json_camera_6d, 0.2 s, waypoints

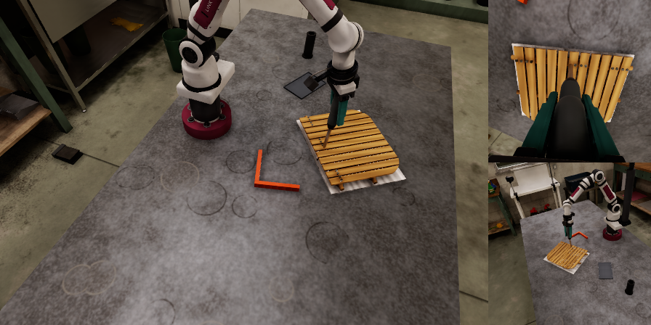R 260 -131 827, 18 56 81, -22 -78 59, 34. Camera 745, 0 -61 -79
{"arm": {"position": [0.260, -0.131, 0.827], "rotation": [-0.959, 0.282, 0.013, -0.220, -0.776, 0.591], "gripper": 0.034}}

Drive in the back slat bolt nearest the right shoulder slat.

{"arm": {"position": [0.260, -0.128, 0.830], "rotation": [-0.958, 0.285, 0.012, -0.222, -0.773, 0.594], "gripper": 0.025}}
